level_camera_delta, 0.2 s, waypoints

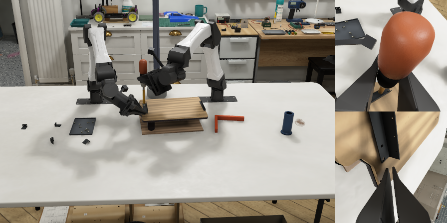R -97 740 1491, 82 57 -6, 57 -81 14, 5. L -109 623 1590, -77 48 41, 49 3 87, 29. Camera 835, 0 44 90, 100 0 0

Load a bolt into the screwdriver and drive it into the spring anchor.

R500500500500499499501 L505471508494500504490
